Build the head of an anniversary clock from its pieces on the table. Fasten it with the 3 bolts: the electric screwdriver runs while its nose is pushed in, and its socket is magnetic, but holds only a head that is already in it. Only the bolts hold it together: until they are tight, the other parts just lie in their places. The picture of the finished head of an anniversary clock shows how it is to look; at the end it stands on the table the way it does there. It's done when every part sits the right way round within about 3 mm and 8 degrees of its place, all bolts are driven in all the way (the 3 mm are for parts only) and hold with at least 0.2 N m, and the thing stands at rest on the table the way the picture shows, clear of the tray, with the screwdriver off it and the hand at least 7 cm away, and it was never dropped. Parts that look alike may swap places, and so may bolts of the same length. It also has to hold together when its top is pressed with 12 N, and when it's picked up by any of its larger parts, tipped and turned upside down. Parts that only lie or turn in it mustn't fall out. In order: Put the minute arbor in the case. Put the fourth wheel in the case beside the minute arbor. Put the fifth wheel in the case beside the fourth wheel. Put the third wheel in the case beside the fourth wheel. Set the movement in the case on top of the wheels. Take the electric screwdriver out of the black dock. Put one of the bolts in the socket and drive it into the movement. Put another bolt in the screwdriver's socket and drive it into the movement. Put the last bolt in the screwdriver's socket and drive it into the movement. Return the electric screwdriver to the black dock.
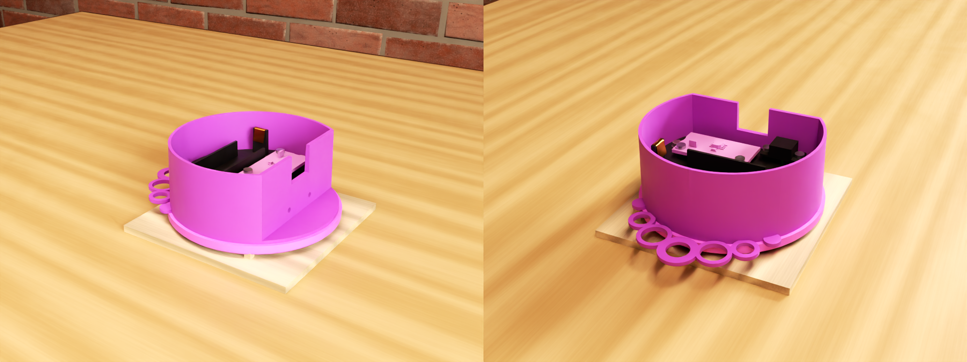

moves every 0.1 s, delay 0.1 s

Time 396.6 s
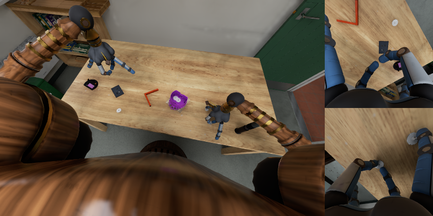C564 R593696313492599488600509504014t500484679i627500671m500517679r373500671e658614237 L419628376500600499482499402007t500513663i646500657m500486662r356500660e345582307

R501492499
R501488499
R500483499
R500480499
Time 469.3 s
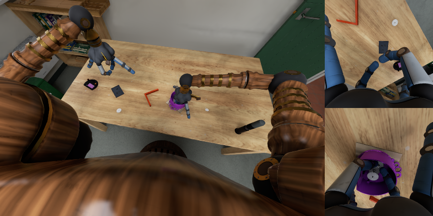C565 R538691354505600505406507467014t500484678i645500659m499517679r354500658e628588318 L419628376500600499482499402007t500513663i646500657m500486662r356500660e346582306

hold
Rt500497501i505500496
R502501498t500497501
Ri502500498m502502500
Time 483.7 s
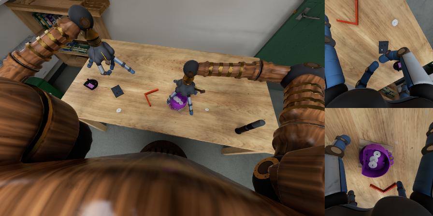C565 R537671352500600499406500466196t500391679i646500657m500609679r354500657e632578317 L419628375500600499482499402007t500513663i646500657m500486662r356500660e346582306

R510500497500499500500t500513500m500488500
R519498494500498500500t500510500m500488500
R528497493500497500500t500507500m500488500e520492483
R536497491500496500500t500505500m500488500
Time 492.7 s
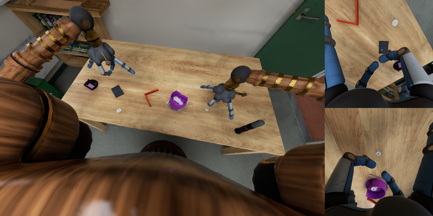C564 R593668340499600500415499447029t500476663i646500657m500524663r354500657e666563273 L419628376500600499482499402007t500513663i646500657m500486662r356500660e345582306

R500516499500508500500
R500528499500513500500
R499536499500517500500
R498538499500519500500
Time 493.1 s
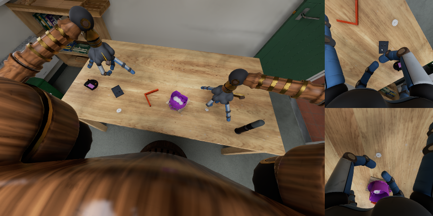C564 R593677340499600499408499460029t500476663i646500657m500524663r354500657e665573273 L419628376500600499482499402007t500513663i646500657m500486662r356500660e345582306

R498534499501517499500e494528503
R499525499501512499500
R499512499501506500500
hold
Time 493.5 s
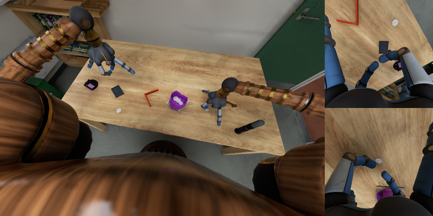C564 R592690340500600499402500481029t500476663i646500657m500524663r354500657e663582273 L419628376500600499482499402007t500513663i646500657m500486662r356500660e345582306

R500499499500500500500
hold
hold
hold
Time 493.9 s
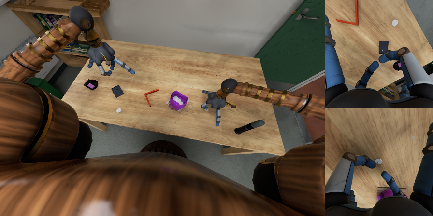C564 R592691340500600499402500482029t500476663i646500657m500524663r354500657e663582274 L419628376500600499482499402007t500513663i646500657m500486662r356500660e345582306

hold
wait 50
R501501499
R501503499
R500506499500501500500
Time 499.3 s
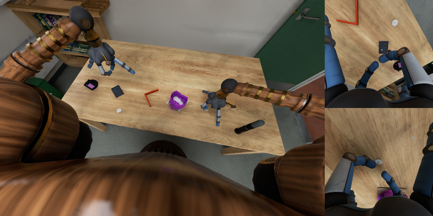C564 R592691340500600499402500482029t500476663i646500657m500524663r354500657e663582273 L419628376500600499482499402007t500513663i646500657m500486662r356500660e345582306

R500510499500502500500
R500513499500503500500
R500515499501503500500
R500515499501503500500
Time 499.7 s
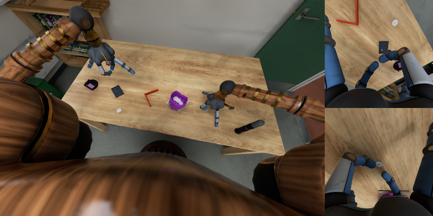C564 R592696340500600499401499485029t500476663i646500657m500524663r354500657e662585273 L419628376500600499482499402007t500513663i646500657m500486662r356500660e345582306

R500512499
R500509499500501500500
R500506499
R500504499
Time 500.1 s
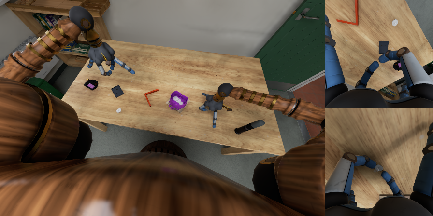C564 R592701340499600499401499488029t500476663i646500657m500524663r354500657e661589273 L419628376500600499482499402007t500513663i646500657m500486662r356500660e345582306

hold
hold
R500500499
hold
hold
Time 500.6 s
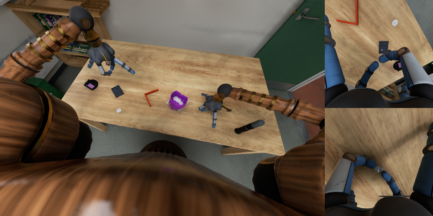C564 R592702340500600499401499487029t500476663i646500657m500524663r354500657e661590273 L419628376500600499482499402007t500513663i646500657m500486662r356500660e345582306

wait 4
Rt500504500m500496500
Rt500505500m500495500
Rt500505500m500495500
Rt500505500m500495500
Rt500501499m500499499
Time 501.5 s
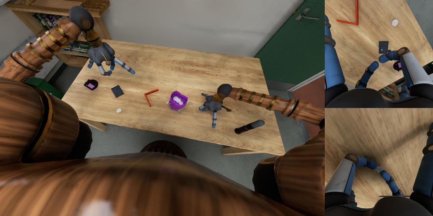C564 R592702340500600499401499487021t500480663i646500657m500521663r354500657e661590273 L419628376500600499482499402007t500513663i646500657m500486662r356500660e345582306

Rt500501498i496500503m500497497r503500503
Ri494500505r505500505
Rr507500506
Ri496500503m500498499r504500503
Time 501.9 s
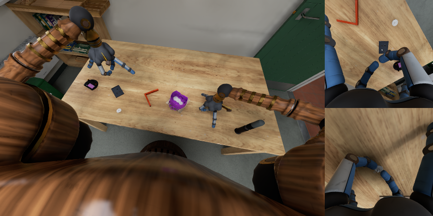C564 R592702340500600499401499487021t500480663i642500661m500520663r357500660e661590273 L419628376500600499482499402007t500513663i646500657m500486662r356500660e345582306

Ri496500503r501500501
Ri497500503r502500502
Ri498500502r503500502
Rr500500499
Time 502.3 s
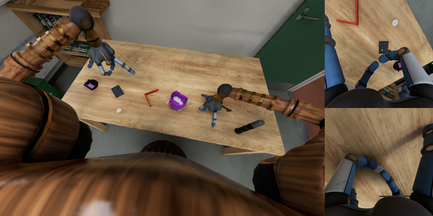C564 R592702340500600499401499487021t500480663i638500664m500520663r360500663e661590273 L419628376500600499482499402007t500513663i646500657m500486662r356500660e345582306

hold
hold
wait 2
R500499499t500503498i499500501m500496497r495500496
R500498499i495500504m500494496r498500498
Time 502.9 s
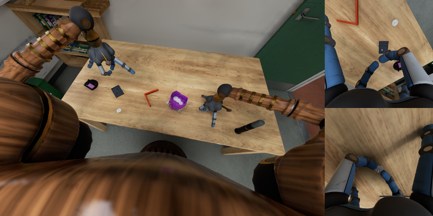C564 R592702340500600499401499487021t500480663i637500665m500520663r365500667e661590273 L419628376500600499482499402007t500513663i646500657m500486662r356500660e345582306

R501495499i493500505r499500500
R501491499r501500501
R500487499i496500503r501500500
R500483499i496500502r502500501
